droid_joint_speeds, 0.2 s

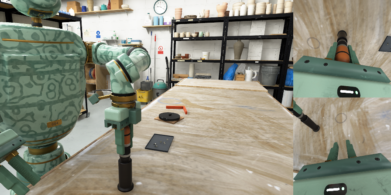R joints 50 64 -55 123 64 -56 -141, 515 -216 115, 58 40 -71, 57 -82 0, 25. L joints 98 6 -95 66 -122 101 -136, 567 13 130, 0 0 -100, -26 97 0, 32. Torso joints 266. Base. Camera 931 -320 385, -63 74 -23, 76 65 0

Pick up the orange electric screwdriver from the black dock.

[0.00, 0.00, 0.00, 0.00, 0.00, 0.00, 0.00, 0.77, 0.00, 0.00, 0.00, -0.01, 0.00, 0.00, 0.00, 0.80, 0.000, 0.000, 0.000, 0.00]
